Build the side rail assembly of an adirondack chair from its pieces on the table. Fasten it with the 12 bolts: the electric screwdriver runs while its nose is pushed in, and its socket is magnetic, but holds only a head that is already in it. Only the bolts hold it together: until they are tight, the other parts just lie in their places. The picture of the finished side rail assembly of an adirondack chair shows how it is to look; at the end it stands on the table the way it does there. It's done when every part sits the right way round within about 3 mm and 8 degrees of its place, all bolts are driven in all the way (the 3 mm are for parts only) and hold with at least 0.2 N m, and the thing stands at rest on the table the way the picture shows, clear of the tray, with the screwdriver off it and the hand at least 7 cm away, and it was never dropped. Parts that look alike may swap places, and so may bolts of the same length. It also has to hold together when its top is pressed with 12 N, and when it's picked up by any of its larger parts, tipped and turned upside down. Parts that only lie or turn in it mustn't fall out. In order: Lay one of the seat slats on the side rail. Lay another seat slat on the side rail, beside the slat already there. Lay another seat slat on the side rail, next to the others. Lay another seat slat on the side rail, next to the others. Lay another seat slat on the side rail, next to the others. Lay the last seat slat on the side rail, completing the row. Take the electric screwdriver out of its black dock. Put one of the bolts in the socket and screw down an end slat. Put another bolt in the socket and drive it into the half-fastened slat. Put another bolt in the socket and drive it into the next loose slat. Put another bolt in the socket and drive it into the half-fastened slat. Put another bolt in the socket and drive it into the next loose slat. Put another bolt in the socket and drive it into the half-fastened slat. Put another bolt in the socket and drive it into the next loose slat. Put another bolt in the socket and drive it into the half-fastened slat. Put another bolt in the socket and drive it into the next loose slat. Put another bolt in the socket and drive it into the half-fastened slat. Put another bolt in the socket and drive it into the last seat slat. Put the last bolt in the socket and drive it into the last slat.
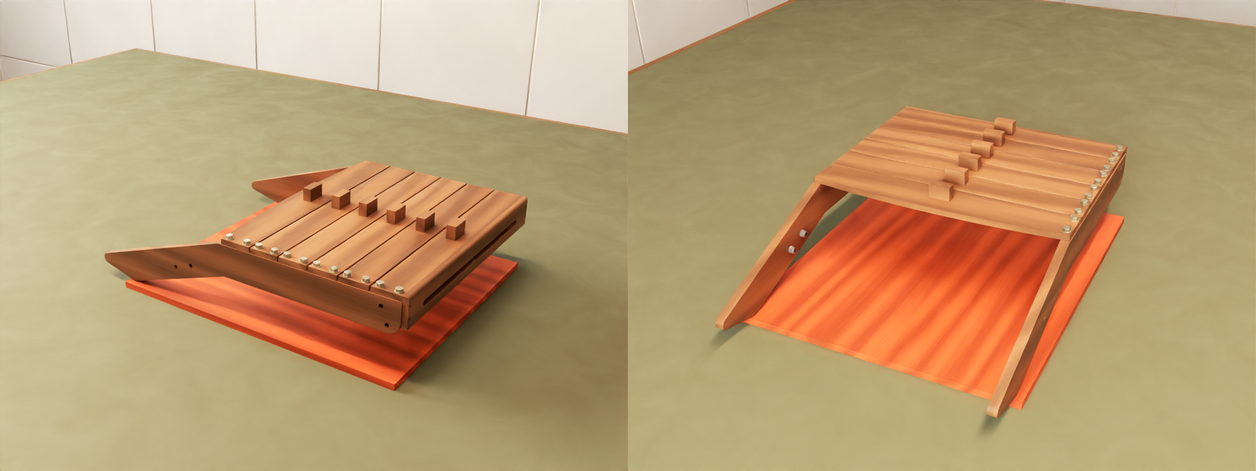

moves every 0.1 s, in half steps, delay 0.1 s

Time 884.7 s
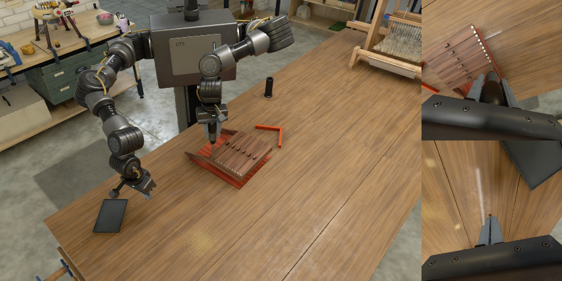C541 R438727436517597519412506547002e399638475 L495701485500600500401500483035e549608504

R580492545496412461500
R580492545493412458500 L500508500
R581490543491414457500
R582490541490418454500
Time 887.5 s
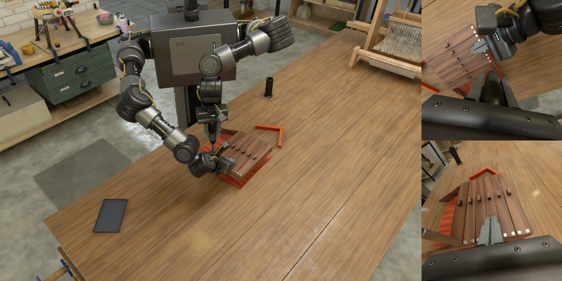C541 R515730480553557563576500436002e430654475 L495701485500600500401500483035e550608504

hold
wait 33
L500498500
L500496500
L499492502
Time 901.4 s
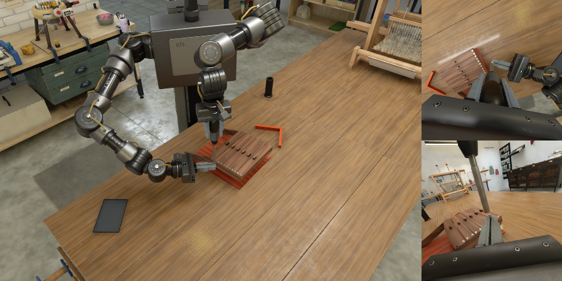C541 R497719464598508517517500401002e381680486 L497682464500600500401500483035e540600508

L501506498
L500506500
L500510500
L500512500
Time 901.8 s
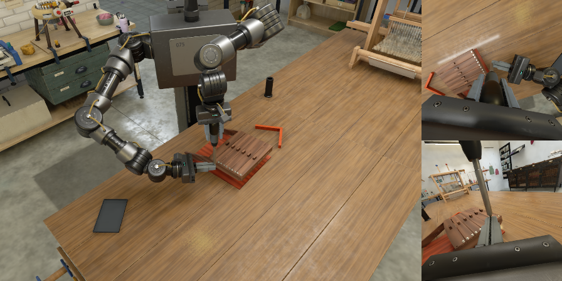C541 R497719464598508517517500401002e381680486 L497683463500600500401500483035e540601507

R502494501 L500512500
hold
L499508502
L499508502
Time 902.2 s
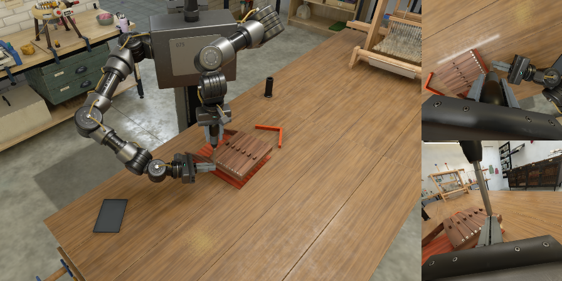C541 R497720464598509516517500401001e381680485 L497685463500600500401500483035e540601507

hold
L500508500
hold
hold
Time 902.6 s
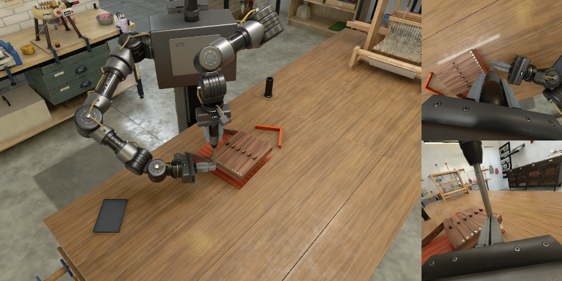C541 R497719464598509516517500401002e381679485 L497685463500600500401500483035e540602507

hold
hold
hold
L501502503
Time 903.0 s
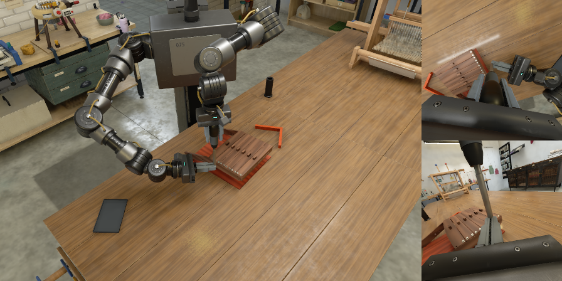C541 R497719464598509516516500401002e381680485 L497686463500600501401500483035e540602507

L502498501
L502494501
hold
L499498502
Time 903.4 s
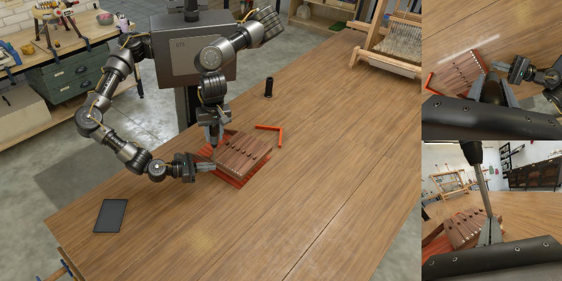C541 R497719464598509516517500401001e381680485 L497685463500600500401500483035e540601507

hold
hold
hold
hold
hold
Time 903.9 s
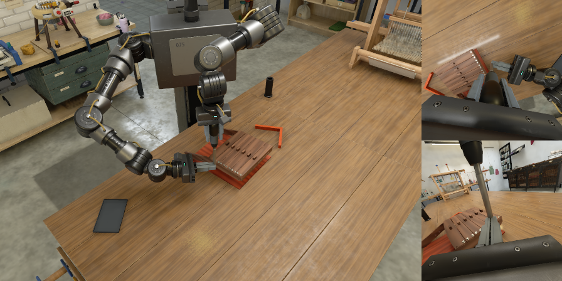C541 R497719464598508517517500401001e381680485 L497685463500600500401500483035e540601507

hold
hold
hold
hold
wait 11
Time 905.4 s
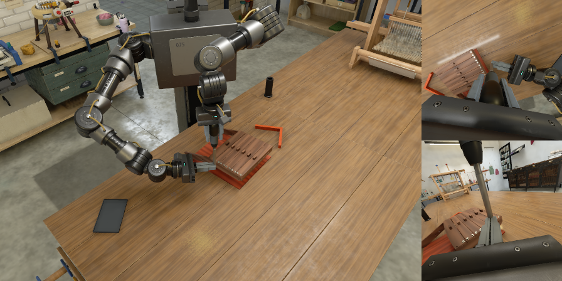C541 R497719464598508517517500401001e381680485 L497685463500600500401500483035e540601507

hold
hold
hold
hold
hold
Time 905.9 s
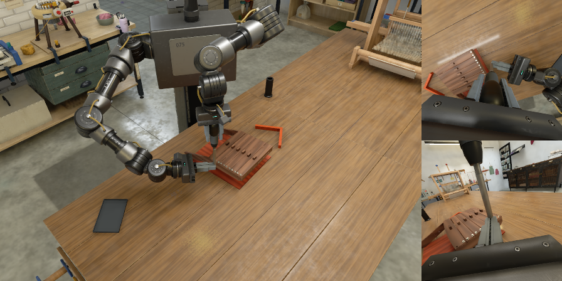C541 R497719464598508517517500401001e381680486 L497685463500600500401500483035e540601507

hold
hold
hold
hold
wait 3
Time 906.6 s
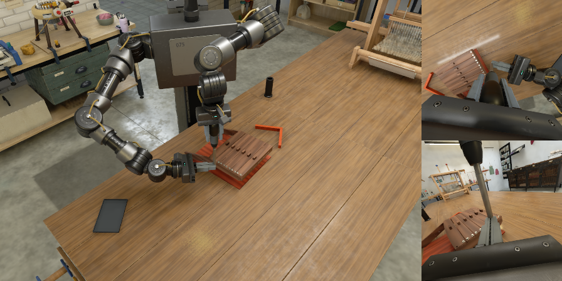C541 R497719464598508517517500401001e381680486 L497685463500600500401500483035e540601507

hold
R500500500500500500514
R500500500500500500509
hold
hold
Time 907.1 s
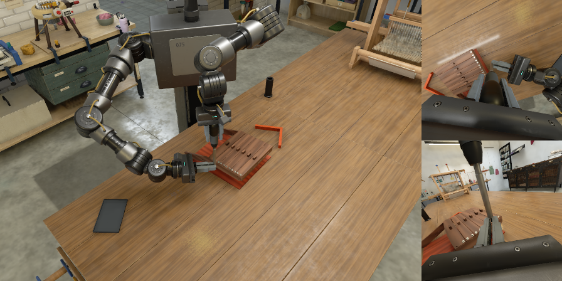C541 R497719464598508517517500401005e381680485 L497685463500600500401500483035e540601507

hold
hold
hold
hold
R499498502
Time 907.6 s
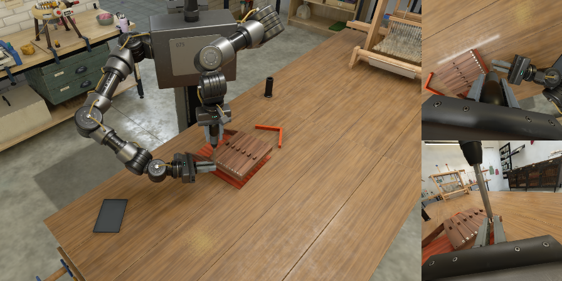C541 R497719464598508517517500401010e381680486 L497685463500600500401500483035e540601507

R495498502
R489498499
R477498497
R469498495 L500498504
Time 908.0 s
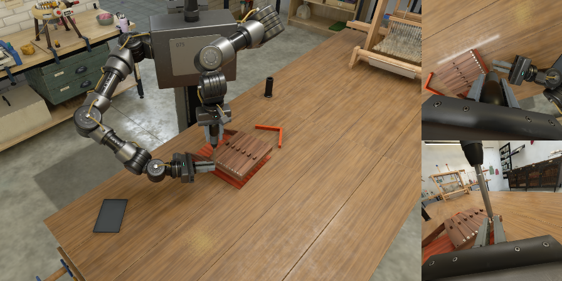C541 R496719464598508517517500401010e381679486 L497685463500600500401500483035e540601507

R462496495 L498502512
R462496495 L495506527
R466496496 L493510544
R475498496 L490512561
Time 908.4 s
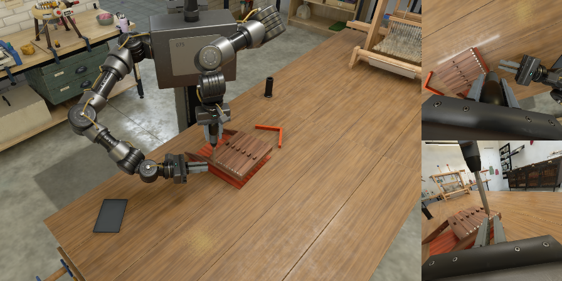C541 R489718462598508517517500401010e376678487 L496686466500600500401500483035e541601507

R485498499 L487516575
L485518583
L485518580e517500502
L487516568
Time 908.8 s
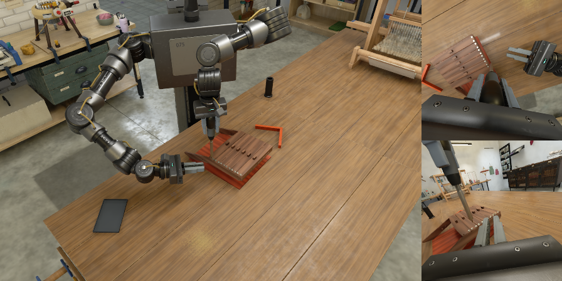C541 R486718462598508517517500401010e373677488 L494689478500600500401500483035e547602507

L489512551
L491506534
L495502518
hold
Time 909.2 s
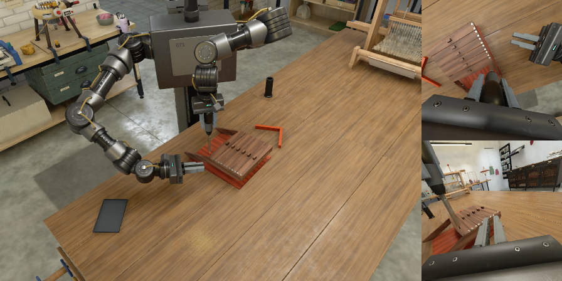C541 R486718462598508517517500401010e373677488 L492692489500600500401500483035e548602507

hold
hold
hold
hold
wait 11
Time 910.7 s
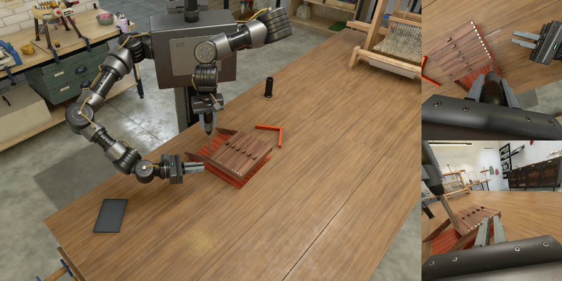C541 R486718462598508517517500401010e373677488 L492692489500600500401500483035e548602507

hold
hold
hold
hold
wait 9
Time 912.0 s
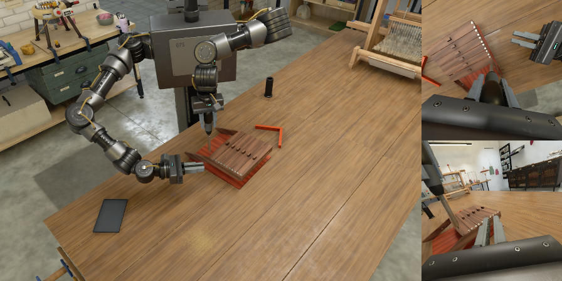C541 R486718462598508517517500401010e373677488 L492692489500600500401500483035e548602507

hold
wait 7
L500500500
L500504500
L501512498
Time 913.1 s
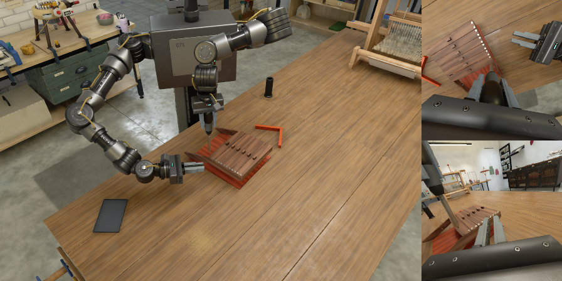C541 R486718462598508517517500401010e373677488 L492692489500600500401500483035e548602507

L503518495
L503518495
L500514496
L501510498
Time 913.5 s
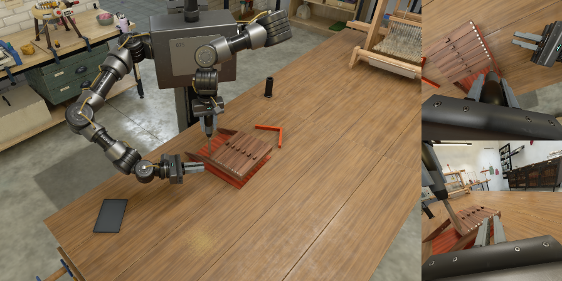C541 R486718462598508517517500401010e373677488 L492695488500600500401500483035e548605506

L500508500
L502506501
L500504500
L500504500
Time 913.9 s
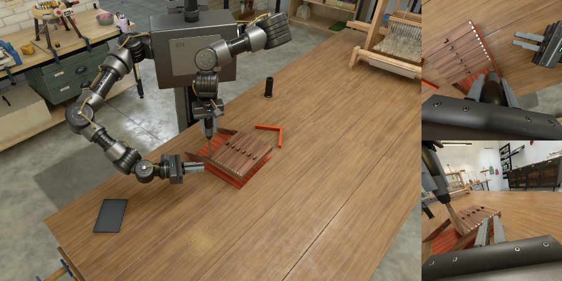C541 R486718462598508517517500401010e373677488 L492697488500600500401500483035e547606505

L499504502
hold
hold
hold
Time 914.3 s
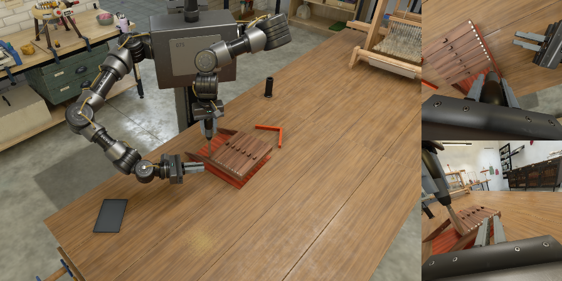C541 R486718462598508517517500401010e373677488 L492698488500600500401500483035e547607504

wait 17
L500500500
L502502501
L502502501
L502502501
L500502500
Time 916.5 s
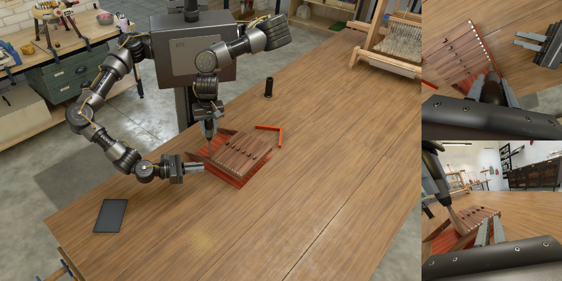C541 R486718462598508517517500401010e373677488 L492699488500600500401500483035e547607504

L500504500
hold
hold
L500500500
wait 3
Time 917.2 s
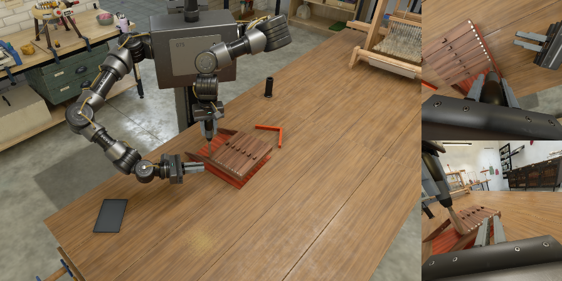C541 R486718462598508517517500401010e373677488 L492699488500600500401500483035e547608504

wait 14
R504500502499498502496 L500502500
R508500506497494505500 L500504500
R516500513494486511500 L500508500
R524500522488478518497 L500510500
R536500530484468526500 L502510501
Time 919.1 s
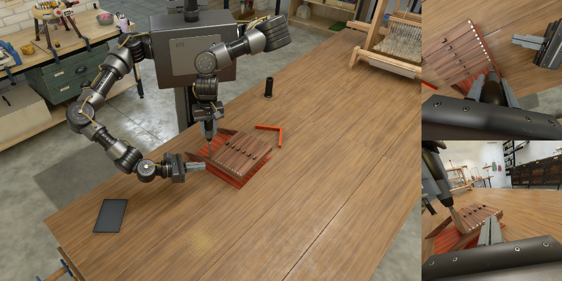C541 R488718464597513522522498403000e375675487 L492700488501600500401501483035e547608504

R546498541481458531500 L502510501
R551498545481452535500
R553498546480448537500
R549502544481448535500
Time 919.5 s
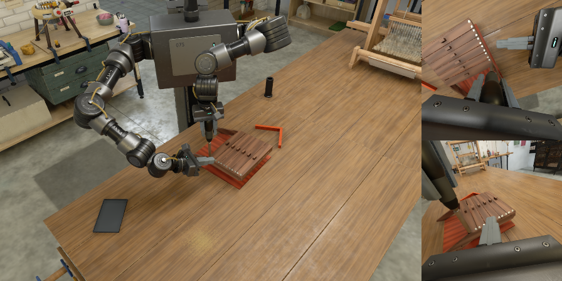C541 R497718472582536544549494413000e388662478 L492700488500600500401500483035e547608504

R546508545486454531500 L500508500
R542516545489462526500
R537526540491472518500
R532532533494482511500
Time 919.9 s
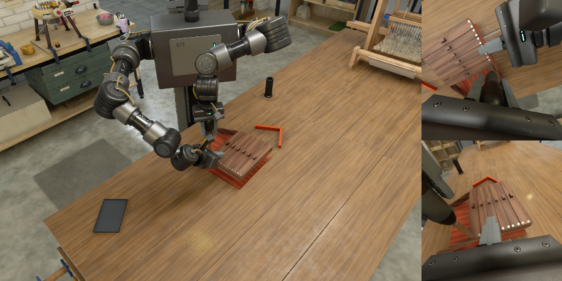C541 R505720480559554560572498431000e412648474 L492701488500600500401500483035e547609504

R522538523497492505500 L500508500
R514538516
R507534508
R504526502 L500508500
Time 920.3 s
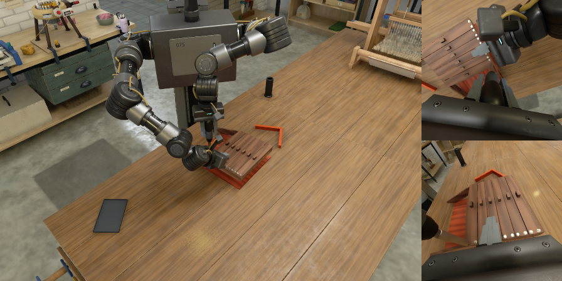C541 R509727485553557563576500436000e422650474 L492701488500600500401500483035e547609504

R501518498
R501510498 L500508500
R500506500
R500504500 L500508500
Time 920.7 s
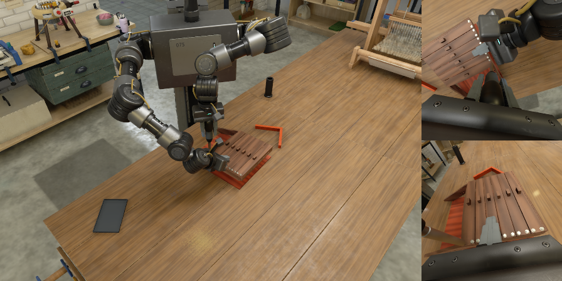C541 R510730485553557562576499435000e423652474 L492701488500600500401500483035e547609504

hold
hold
hold
L500508500
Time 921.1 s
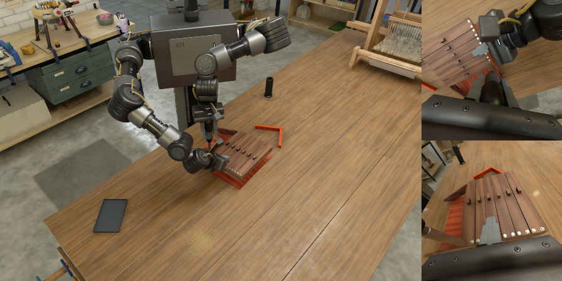C541 R510730485553557562576499435000e423653474 L492701488500600500401500483035e547609503

hold
L500508500
hold
hold
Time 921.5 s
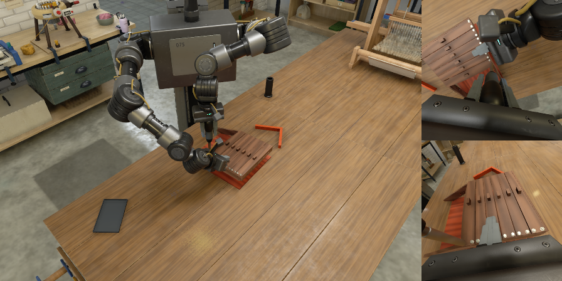C541 R510730485553557562576499435000e423653474 L492701488500600500401500483035e547609503

hold
hold
hold
hold
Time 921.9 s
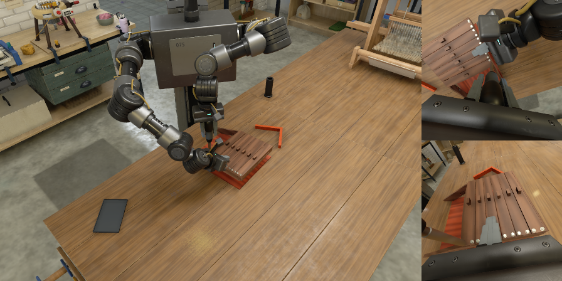C541 R510730485553557562576499435000e423653474 L492701488500600500401500483035e547609503

hold
hold
hold
hold
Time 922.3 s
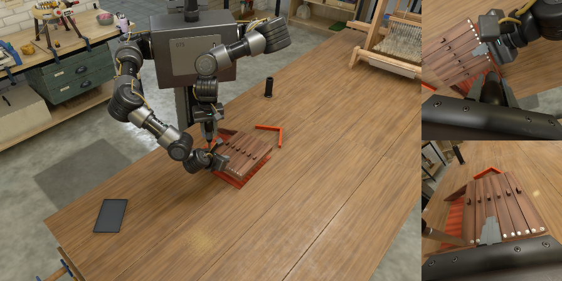C541 R510730485553557562576499435000e423653474 L492701488500600500401500483035e547609503

hold
hold
L500502500
L500498500
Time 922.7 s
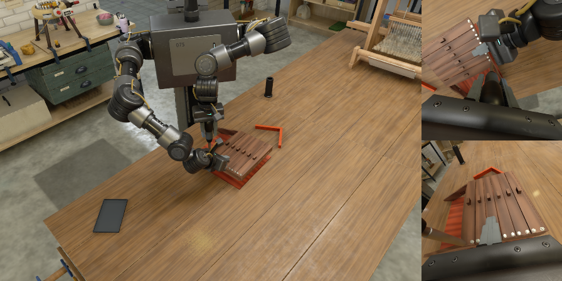C541 R510730485553557562576499435000e423653474 L492701488500600500401500483035e547609503

L500496500
L500498500
hold
hold
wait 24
